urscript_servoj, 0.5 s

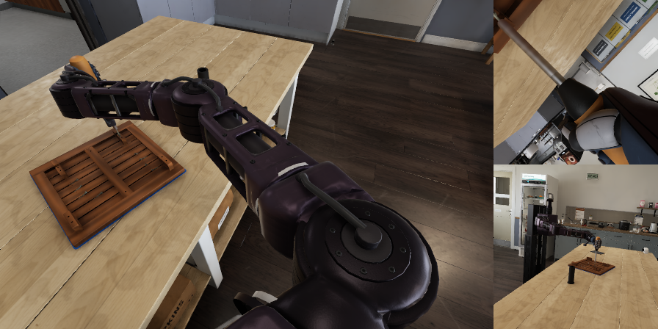R joints 82 24 -86 56 7 -59 -9, 755 -271 977, 42 -90 -12, 88 43 -21, 0, tips 31 50 88, 17 31 70, 4 25 66, -7 21 63, -18 23 64. Torso joints 583. Base. Head -51 50. Camera 101 -62 1300, 41 -50 -77, -77 -63 0
servoj([1.4317, 0.4271, -1.5025, 0.9696, 0.1218, -1.0325, -0.1612])
rq_move(255)
set_thumb([0.031, 0.050, 0.088])
set_index([0.017, 0.031, 0.070])
set_middle([0.004, 0.025, 0.066])
set_ring([-0.007, 0.021, 0.063])
set_little([-0.018, 0.023, 0.064])
set_torso([0.583])
set_base([0.000, 0.000, 0.0000])
set_head([-0.8855, 0.8729])

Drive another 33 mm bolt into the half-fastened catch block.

servoj([1.4286, 0.4237, -1.5002, 0.9504, 0.1238, -1.0164, -0.1614])
set_thumb([0.029, 0.062, 0.080])
set_index([0.016, 0.037, 0.043])
set_middle([0.005, 0.038, 0.045])
set_ring([-0.009, 0.035, 0.043])
set_little([-0.019, 0.033, 0.037])
